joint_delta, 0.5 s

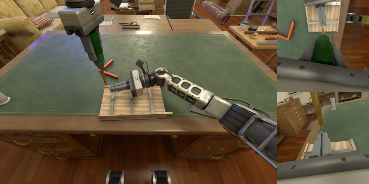R joints 46 18 -62 75 -53 53 -84, 438 106 104, -17 97 -16, 98 17 0, 2. L joints 105 34 -86 95 -75 101 -39, 440 131 270, -2 -1 -100, -98 21 2, 37. Torso joints 355. Base. Head 0 50. Camera 117 0 464, 64 0 -77, 0 -100 0

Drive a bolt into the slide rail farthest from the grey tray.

R500501500501500500500498 L496493499503497494509463 E500500
